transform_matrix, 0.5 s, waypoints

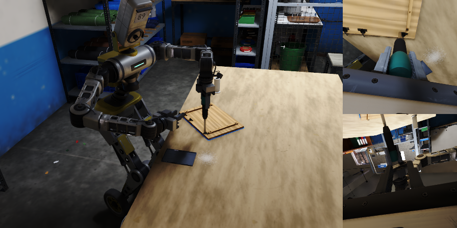R 465 -143 199, 0 99 -14, -100 0 0, 30. L 499 35 177, 0 0 -100, 83 -56 0, 36. Base. Camera 1148 -1082 888, -53 68 -51, 80 59 -4
right matrix: 0.001 -1.000 -0.004 0.465 -0.142 -0.004 0.990 -0.143 -0.990 0.000 -0.142 0.199; gripper: 0.030
left matrix: 0.565 0.825 0.002 0.499 0.825 -0.565 0.001 0.035 0.002 0.001 -1.000 0.177; gripper: 0.036
base: 0.000 0.000 0.000

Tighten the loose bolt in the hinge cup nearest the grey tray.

right matrix: 0.001 -1.000 -0.004 0.465 -0.141 -0.004 0.990 -0.143 -0.990 0.000 -0.141 0.198
left matrix: 0.565 0.825 -0.001 0.499 0.825 -0.565 0.001 0.036 0.000 -0.001 -1.000 0.178; gripper: 0.026
